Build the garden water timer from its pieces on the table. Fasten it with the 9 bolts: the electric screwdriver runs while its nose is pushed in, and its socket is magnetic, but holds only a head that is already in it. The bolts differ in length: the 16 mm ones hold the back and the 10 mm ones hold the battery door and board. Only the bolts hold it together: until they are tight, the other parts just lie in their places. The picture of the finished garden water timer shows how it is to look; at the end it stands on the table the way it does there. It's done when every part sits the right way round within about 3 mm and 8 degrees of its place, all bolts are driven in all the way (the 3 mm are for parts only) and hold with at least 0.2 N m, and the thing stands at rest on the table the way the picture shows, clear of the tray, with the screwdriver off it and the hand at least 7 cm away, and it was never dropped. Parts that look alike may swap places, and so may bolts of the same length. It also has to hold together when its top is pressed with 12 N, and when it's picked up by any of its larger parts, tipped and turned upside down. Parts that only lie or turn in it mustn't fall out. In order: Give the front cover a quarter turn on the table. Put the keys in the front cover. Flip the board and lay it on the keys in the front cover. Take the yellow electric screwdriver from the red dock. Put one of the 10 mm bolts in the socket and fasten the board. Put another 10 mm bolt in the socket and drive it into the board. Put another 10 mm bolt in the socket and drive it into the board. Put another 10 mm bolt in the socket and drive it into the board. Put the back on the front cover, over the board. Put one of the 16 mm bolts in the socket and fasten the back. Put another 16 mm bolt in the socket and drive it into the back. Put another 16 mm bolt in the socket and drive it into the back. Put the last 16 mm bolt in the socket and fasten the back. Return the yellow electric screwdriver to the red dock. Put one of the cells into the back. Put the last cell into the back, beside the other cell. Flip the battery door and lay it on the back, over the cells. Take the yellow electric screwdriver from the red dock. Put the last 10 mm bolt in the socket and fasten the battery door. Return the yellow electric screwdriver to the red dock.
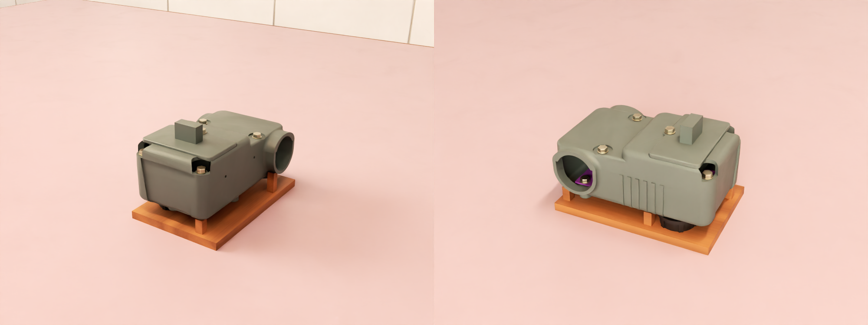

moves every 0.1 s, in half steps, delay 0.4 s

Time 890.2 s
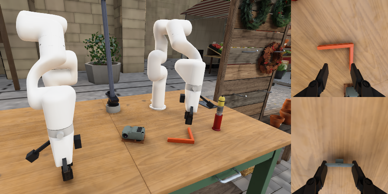C520 R434614364501600500459500591058e397489438 L557595431495600497482496402053e531482520

R556442548496414472500 L419422481456536553496
R553444544495418472500 L421424486450532551500
R550442545491418470500 L421426491443530552496
R551436543485418468500 L414426492438528554500
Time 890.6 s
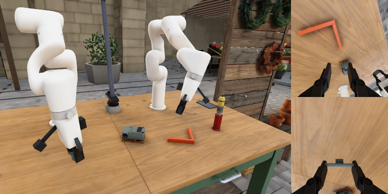C520 R440601372512599504426506567058e390484447 L543581428464592483465470411036e524481526

R552436546483420464500 L414430494436524553496
R552438546481422464500 L416436493433518550500
R552442546476424464500 L424446496437512547500
R553444549473424462500 L438462498451506538500
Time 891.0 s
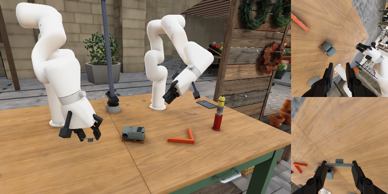C520 R452588382527595511404526510058e385482455 L526564424429563468464429439027e522481529

R550446547469426461500 L460478498468502525500
R547446548467430460500 L480490500484500513500
R548440551464430457500 L493498501495500507503
R546440550461434458500
